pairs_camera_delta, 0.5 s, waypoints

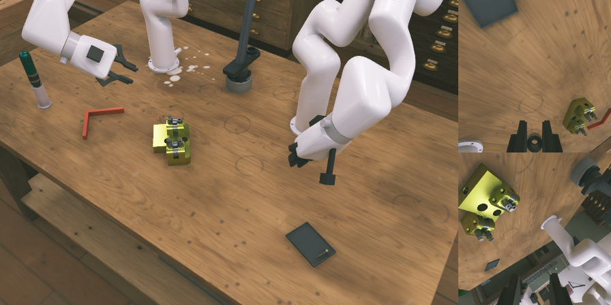R -297 -232 1172, 84 36 41, 34 -93 12, 30. L 177 14 1018, -43 44 79, -90 -10 -43, 15. Camera 947, 1 -69 -72

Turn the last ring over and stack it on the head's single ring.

R: position x=+100 y=+65 z=-50 rotation rx=+3.3 ry=+25.8 rz=+3.4 | L: position x=-132 y=-60 z=+16 rotation rx=+13.1 ry=-19.3 rz=+6.0 grip=-7
